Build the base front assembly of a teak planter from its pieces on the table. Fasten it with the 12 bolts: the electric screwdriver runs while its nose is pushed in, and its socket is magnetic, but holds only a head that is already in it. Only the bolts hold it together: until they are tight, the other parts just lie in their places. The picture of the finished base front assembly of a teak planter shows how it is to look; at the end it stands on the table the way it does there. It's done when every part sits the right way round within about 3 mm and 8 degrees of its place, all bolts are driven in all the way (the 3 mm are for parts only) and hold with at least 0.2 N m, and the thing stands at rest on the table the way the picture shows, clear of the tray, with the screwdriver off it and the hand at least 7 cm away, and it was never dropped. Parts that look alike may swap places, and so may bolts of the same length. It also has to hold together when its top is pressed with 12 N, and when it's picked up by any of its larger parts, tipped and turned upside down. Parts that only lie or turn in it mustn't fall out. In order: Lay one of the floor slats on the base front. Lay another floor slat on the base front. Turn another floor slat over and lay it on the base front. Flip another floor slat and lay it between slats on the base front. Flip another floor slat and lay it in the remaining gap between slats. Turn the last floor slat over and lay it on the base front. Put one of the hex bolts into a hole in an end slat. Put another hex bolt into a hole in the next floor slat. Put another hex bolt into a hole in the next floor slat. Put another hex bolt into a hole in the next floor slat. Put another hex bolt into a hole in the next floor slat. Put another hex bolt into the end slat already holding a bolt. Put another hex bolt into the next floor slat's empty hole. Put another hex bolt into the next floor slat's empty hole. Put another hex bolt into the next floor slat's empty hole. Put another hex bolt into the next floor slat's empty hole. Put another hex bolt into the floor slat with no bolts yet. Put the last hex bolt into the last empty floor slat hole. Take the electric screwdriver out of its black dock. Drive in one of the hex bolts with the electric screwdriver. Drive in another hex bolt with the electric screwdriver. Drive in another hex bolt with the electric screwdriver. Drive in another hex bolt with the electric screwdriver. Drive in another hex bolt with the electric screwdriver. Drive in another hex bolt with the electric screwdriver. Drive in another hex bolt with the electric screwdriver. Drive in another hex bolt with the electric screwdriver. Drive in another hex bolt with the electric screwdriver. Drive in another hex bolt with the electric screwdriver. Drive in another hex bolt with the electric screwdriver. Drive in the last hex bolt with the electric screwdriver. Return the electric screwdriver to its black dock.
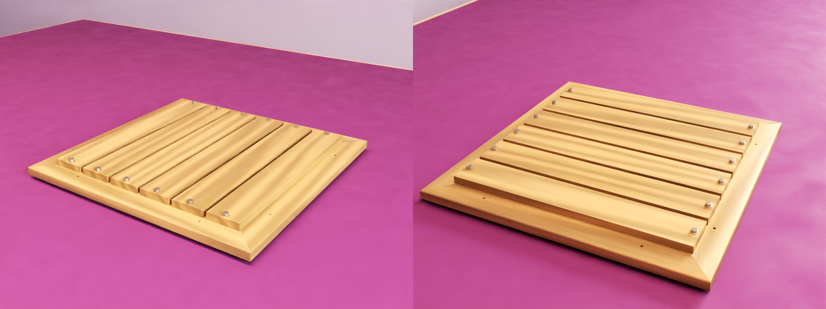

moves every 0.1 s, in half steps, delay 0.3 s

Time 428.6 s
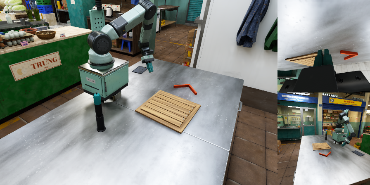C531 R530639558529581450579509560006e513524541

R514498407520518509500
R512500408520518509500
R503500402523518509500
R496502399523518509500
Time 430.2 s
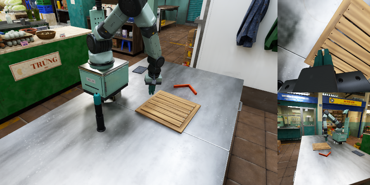C531 R523638474496599511599503512006e495508445

R471520465517512497500
R487522481511510498500
R496520492507506500500
hold
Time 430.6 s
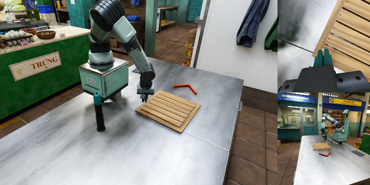C531 R512642458499595531600501498006e472518422

R500502500
hold
hold
hold
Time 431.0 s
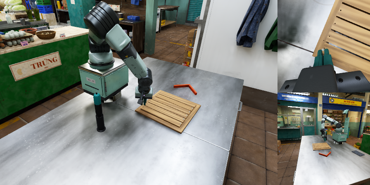C531 R511645457501593536600501495006e467524417

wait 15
R500506497
R500514497
R501518498
R500518500
R500518500
R500516500
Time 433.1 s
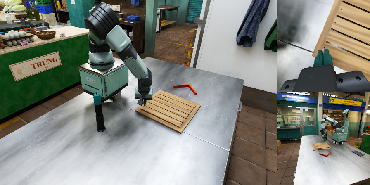C531 R511647456501593536600501495006e468525416

R500510500
R501506498
hold
R500502500
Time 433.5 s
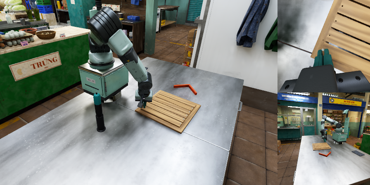C531 R511650456501593536600501495006e470528416

R499504502
hold
R500504500
hold
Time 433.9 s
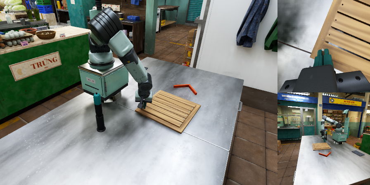C531 R511651456501593536600501495006e470528416

R500502500
R500504500
hold
R500502500
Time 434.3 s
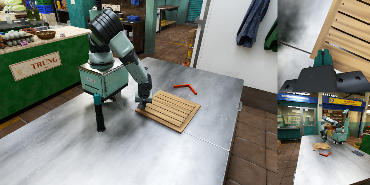C531 R511652456501593536600501495006e471529415

R500502500
hold
hold
hold
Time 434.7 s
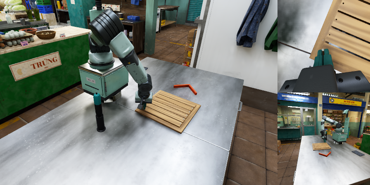C531 R511653456501593536600501495006e471529415

Re511492508
hold
hold
hold
hold
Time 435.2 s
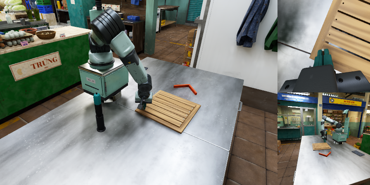C531 R511653456501593536600501494006e472529416

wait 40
R500500500500500500514
R500500500500500500505
hold
hold
hold
hold
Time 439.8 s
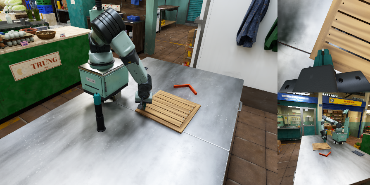C531 R511653456501593536600501495008e473528416

R500498500
R498492499
R498484499
R501474498497498500500
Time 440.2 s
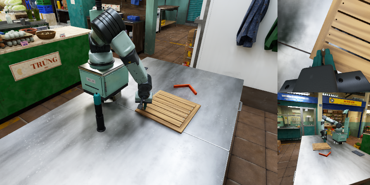C531 R511653456501593536600501495011e473528416

R507468505492494501505
R518466523484488501500
R533468543479484502507
R547472558474480501500
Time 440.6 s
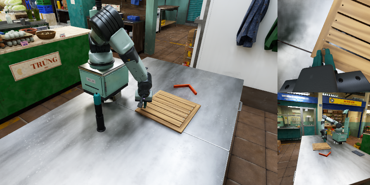C531 R511650456500594535600501495011e471525417

R559476569473478500504
R557482575473480500500
R557486582472478498500
R553488584472478498500
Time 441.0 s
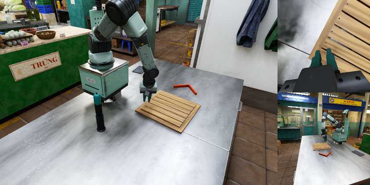C531 R518643465496598520600503507018e488512434

R547490585473480496503
R543492592472478495500
R537494593475478494500
R531498601476478493500
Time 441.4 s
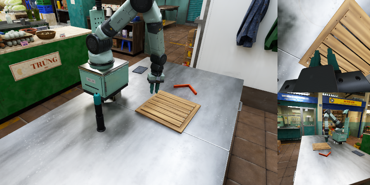C531 R530639482496600498597505522022e507505465

R522500604474480491500e521518613
R511498601476480493500
R506498605477480491500
R503498600478480489500
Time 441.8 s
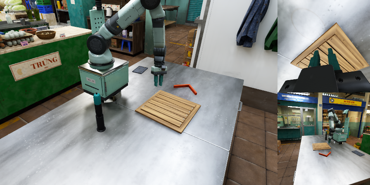C531 R538638503502598478593506537025e515506493

R500500600478478489500
R492504597478480489500
R484506599479480488500
R478506597479480488500
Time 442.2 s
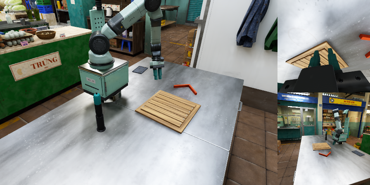C531 R540637525514592462587507549025e516511515

R472508598480480486500
R464508595480480486500
R460508591482480487500
R452508591483482486500
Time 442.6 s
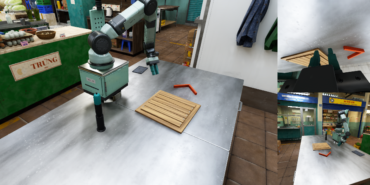C531 R536638547528583451579509561025e512519537

R448508591484482484500
R443510584484482484500
R439514582483480486500
R442516582484480484500
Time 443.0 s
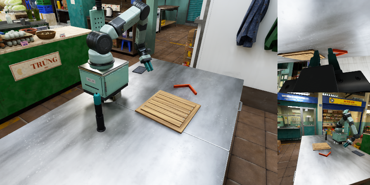C531 R527640568544572446570510570025e502529557

R448516576487482484500
R456520565488484486500
R467524550489484487500
R483526527493488490500
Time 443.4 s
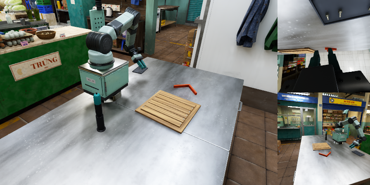C531 R515643586560559445561512578025e487541574

R493524510496492492500
R499514502
hold
hold
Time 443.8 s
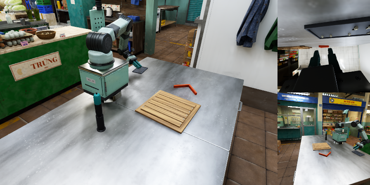C531 R507648597570548448553513584025e476553582

hold
hold
hold
hold
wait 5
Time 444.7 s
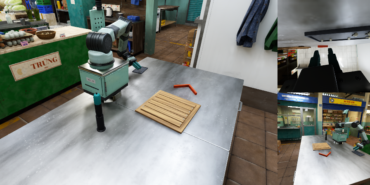C531 R507650597572547449552512584025e475555582

R500500500500500500487
R500508497500502500500
R499516494500504500500
R500522497500504500500
R500524500
R501522498
R500516500
R500510500e507510497
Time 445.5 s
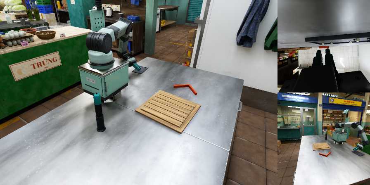C531 R507653597571547447554512583012e475558582

hold
hold
R500502500500500500488
hold
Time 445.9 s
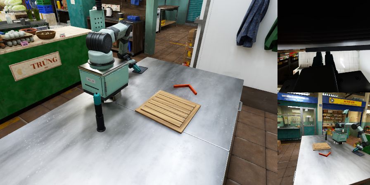C531 R507656597571547447554512583012e475562583

R502502501
R502502501502500501500
hold
hold
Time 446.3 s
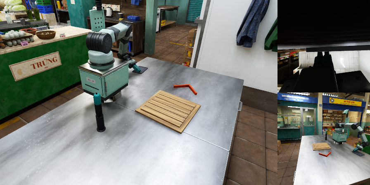C531 R507656597571546447555512583006e475562583

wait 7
R502496501
R503482500502502504500
R503466492505506506500
R502458480507512510500
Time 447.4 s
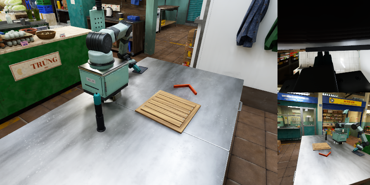C531 R507656597571547447555512583006e475562582

R502456462510516514500
R506460440514520518500
R508466423518522520500
R512474410518524520500
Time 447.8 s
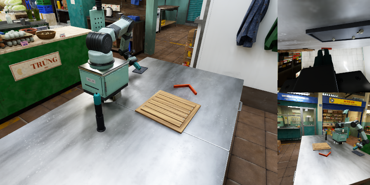C531 R507649594564553445559512580006e479553580

R512480408519524518500
R511484405521524519500
R510486407521524519500
R512490408522524518500
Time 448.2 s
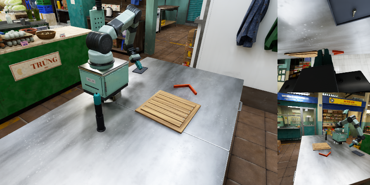C531 R510642576547569444569511571006e492535569

R510492407523524516500
R508494405521524515500
R508496403522524513500
R506498401524522515500e529458393
